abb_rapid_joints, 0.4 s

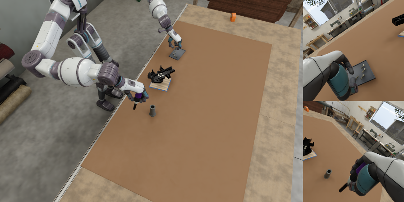R joints 68 73 -39 88 89 -65 -17, 719 -559 1093, 1 0 -100, 91 42 1, 25, tips 22 37 152, 33 82 154, 9 83 153. L joints 51 56 -56 111 28 -59 55, 658 259 805, 1 -3 -100, -100 4 -1, 2, tips 24 -42 133, 27 -75 135, 9 -54 92. Torso joints 511. Base. Camera 1094 -1167 2033, -25 54 -80, 91 42 0
T_ROB_R: MoveAbsJ [67.9,73.0,-38.8,88.4,89.0,-65.2,-17.2], vmax, fine, tool0;
T_ROB_R: g_MoveTo 25.1;
T_ROB_R: Set_thumb [21.7,37.2,151.9];
T_ROB_R: Set_index [33.3,82.4,153.5];
T_ROB_R: Set_middle [9.1,83.0,153.3];
T_ROB_L: MoveAbsJ [51.1,55.8,-55.9,111.1,27.6,-59.2,55.1], vmax, fine, tool0;
T_ROB_L: g_MoveTo 2.3;
T_ROB_L: Set_thumb [24.3,-41.9,132.9];
T_ROB_L: Set_index [26.9,-74.7,134.7];
T_ROB_L: Set_middle [8.9,-54.5,92.2];
Set_torso [510.8];
Set_base [0.0,0.0,0.0];

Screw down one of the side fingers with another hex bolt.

T_ROB_R: g_MoveTo 9.9;
T_ROB_R: Set_thumb [23.1,59.8,144.4];
T_ROB_R: Set_index [32.2,72.5,150.7];
T_ROB_R: Set_middle [8.4,70.4,148.4];
T_ROB_L: MoveAbsJ [50.6,55.0,-55.6,110.1,26.5,-61.3,57.0], vmax, fine, tool0;
T_ROB_L: g_MoveTo 2.5;
T_ROB_L: Set_thumb [24.3,-41.5,133.0];
T_ROB_L: Set_index [26.9,-74.9,134.8];
T_ROB_L: Set_middle [8.9,-54.6,93.3];
